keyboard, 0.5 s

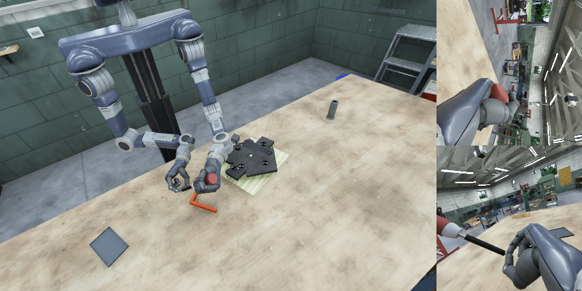R -224 672 467, 37 46 -80, -79 -30 -54, 0, tips 17 40 106, 19 52 108, 7 45 62, -10 43 56, -22 42 51. L -139 493 363, -68 -43 -59, -36 -51 78, 0, tips 36 -65 102, 19 -35 72, 5 -34 72, -9 -29 68, -20 -28 67. Base. Camera 829, -8 68 73, 99 12 0

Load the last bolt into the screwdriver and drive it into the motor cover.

R> d2 r2 s1 L> s1 little 1 -1 0
